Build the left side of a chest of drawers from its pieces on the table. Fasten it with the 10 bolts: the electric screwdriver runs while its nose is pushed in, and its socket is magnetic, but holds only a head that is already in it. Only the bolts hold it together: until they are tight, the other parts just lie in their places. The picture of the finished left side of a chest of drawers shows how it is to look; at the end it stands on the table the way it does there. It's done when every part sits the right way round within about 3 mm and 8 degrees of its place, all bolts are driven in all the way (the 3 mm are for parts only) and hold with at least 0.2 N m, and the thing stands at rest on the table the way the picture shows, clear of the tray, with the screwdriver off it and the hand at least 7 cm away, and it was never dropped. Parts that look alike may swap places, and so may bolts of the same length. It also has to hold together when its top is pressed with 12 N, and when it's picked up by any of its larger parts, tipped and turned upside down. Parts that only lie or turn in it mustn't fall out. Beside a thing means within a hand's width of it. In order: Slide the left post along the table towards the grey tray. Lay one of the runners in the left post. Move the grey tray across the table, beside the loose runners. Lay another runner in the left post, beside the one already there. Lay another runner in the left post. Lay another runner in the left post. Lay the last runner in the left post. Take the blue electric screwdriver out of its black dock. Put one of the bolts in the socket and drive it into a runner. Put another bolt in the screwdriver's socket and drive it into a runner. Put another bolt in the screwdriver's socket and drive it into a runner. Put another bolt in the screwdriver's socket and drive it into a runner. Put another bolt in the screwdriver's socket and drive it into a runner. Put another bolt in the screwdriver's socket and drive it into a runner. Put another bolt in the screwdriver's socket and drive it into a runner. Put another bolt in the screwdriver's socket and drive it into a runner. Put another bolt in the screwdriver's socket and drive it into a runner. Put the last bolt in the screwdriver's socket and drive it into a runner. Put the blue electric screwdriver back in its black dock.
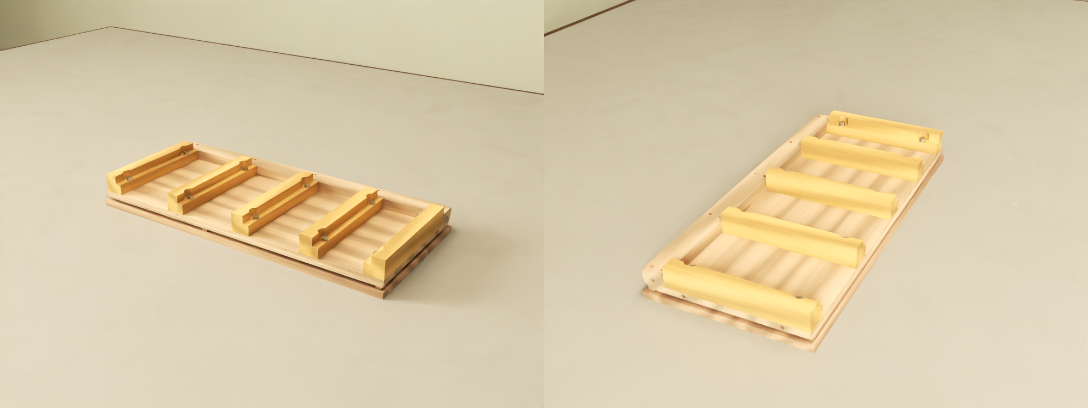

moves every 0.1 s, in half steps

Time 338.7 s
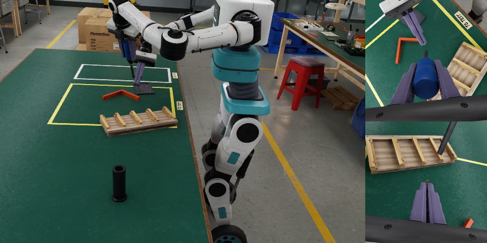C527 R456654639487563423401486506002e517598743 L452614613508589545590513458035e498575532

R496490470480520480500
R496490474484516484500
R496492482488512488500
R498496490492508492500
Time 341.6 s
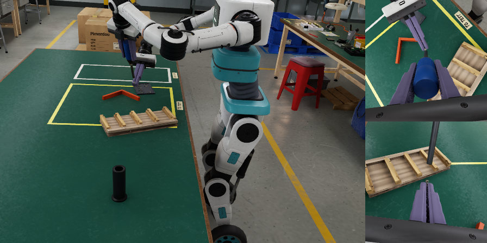C527 R455652634485555418402500518002e517601741 L452614613508589545590513458035e498575532

L500504504
L500510508
L502516510
L502520510
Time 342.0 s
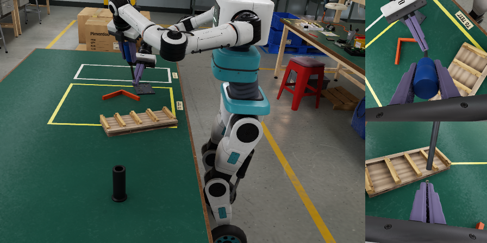C527 R455652634485555418402500518002e517601741 L452617615508589545590513458035e498576533

L502520510
L500516510
L500510508
L500506506
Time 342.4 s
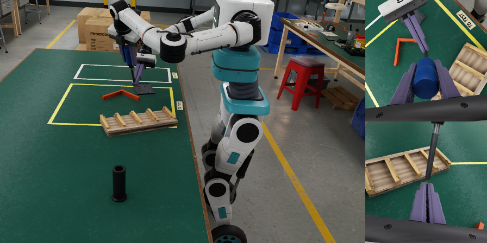C527 R455652634485555418402500518002e517601741 L452621617508589545590513458035e497578534

L502504502
L502504502
hold
R500498500 L500500502500498500500
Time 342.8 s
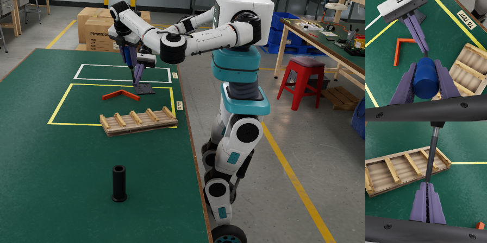C527 R455652634485555418402500518002e517601741 L452621617508589545590513458035e497578534

L500500500500488496500
L500502500498476488500
L500502500496466484500
L502502500496462482500
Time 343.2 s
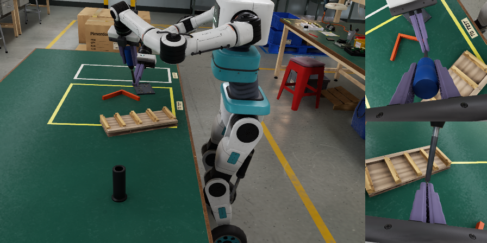C527 R455653634485556418402500518002e517601741 L452622617508589545597503477035e497578534

L502502500496454478500
L502502500496446474500
L502504502494442472500
L502504504494440470500
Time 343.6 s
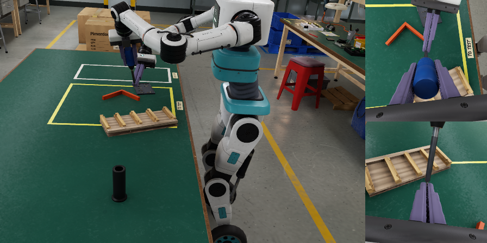C527 R455653634485556418402500518002e517601741 L453622617508589545597482518035e498578533

L500502502494436468500
L500500502494434468500
L502500502494438470500
L502500502494444472500
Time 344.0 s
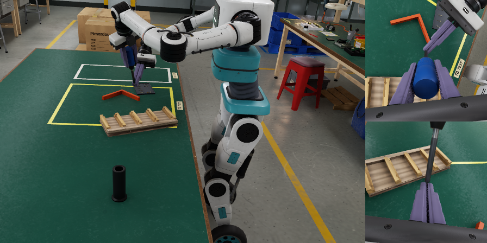C527 R455652634485556418402500518001e517601741 L453622617508589545571463560035e498577533

L500500502498482490500
L500500502502528514500
L500500502504550526500
L502500500506554528500
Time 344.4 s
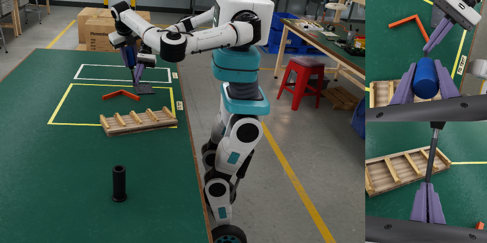C527 R455652634485556418402500518002e517601741 L453622617508589544584470545035e497577533

L500502500504536518500
L500502500502514506500
hold
hold
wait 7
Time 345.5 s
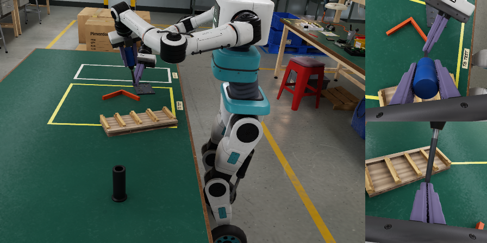C527 R455652634485556418402500518001e517601741 L453622617508589545590474534035e498578533

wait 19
R500500498500500500514
R500500498500500500507
hold
hold
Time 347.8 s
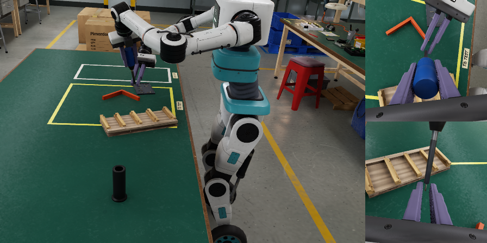C527 R455652633485555418402500518015e517601741 L453623617508589545590474534035e498578533

L500496500
L500496500500500500500
hold
R502498508 L500490496
R504492516 L502482492
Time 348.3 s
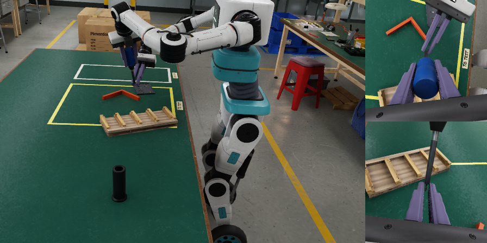C527 R455652634485555418402500518007e517601741 L453622617508589545590474535035e498577533

R504492528506496506500 L518482488494502502500
R506492538512488512500 L540488490486506506500
R506498540516482518500 L562502494478512508500
R504506538518478522500 L578516500474514508500e500480496
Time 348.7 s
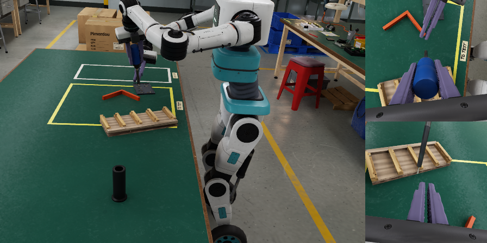C527 R456650641486560422401490510006e519598745 L461620615506593535593482532035e498574531

R502512536520478522500 L586524502472516508500
R500512536520478522500 L586522500472516508500
R502512534520476520500 L588522498472516506500
R502512534520476520500 L586524498472516506500
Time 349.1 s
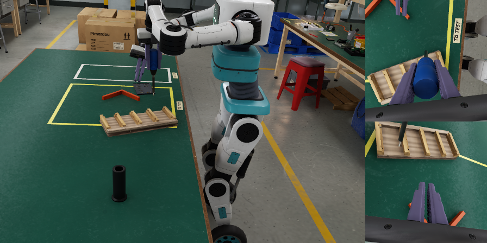C527 R457653649488570429404474490006e519595746 L480626615502599513597495524035e497571534

R500512534520476520500 L570530502476512504500
R502512534520474520500 L548532506484508502500
R502510534520474518500 L524526504492504500500
R502508534520474518500 L508516502
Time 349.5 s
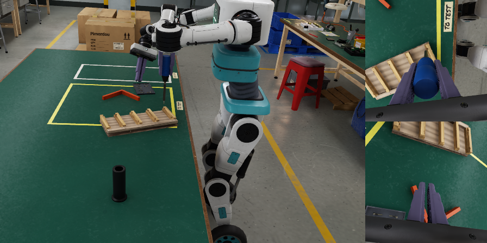C527 R457655656490578438413463467006e519592747 L491632615499600500598501517035e493572541

R502508534520474516500 L502508500
R502508536520472516500
R502510536520472516500
R504510534520470514500
